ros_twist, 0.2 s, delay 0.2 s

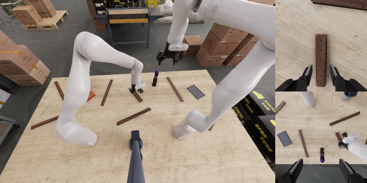R 398 -231 389, 0 0 -100, 0 100 0, 85. L 423 -30 60, 0 0 -100, -48 88 0, 45. Camera -89 -5 814, 56 -4 -83, -7 -100 0

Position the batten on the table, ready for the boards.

right_twist: {linear: {x: 0.000, y: 0.000, z: 0.000}, angular: {x: 0.00, y: 0.00, z: 0.00}}
right_gripper: {position: 0.085}
left_twist: {linear: {x: -0.002, y: -0.001, z: -0.010}, angular: {x: 0.01, y: 0.01, z: 0.00}}
left_gripper: {position: 0.045}
